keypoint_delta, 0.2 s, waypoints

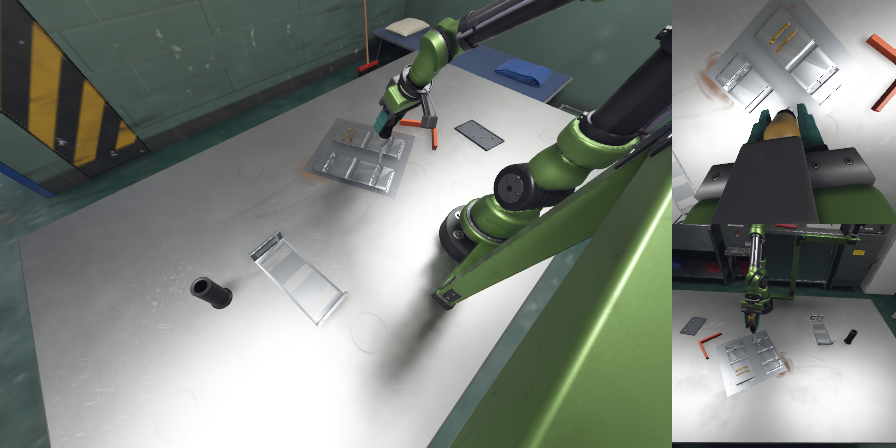R 133 367 540, -22 91 35, 83 -2 56, 37. Camera 531, 0 85 52, 100 0 0

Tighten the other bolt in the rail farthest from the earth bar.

R500499498510500508494500496
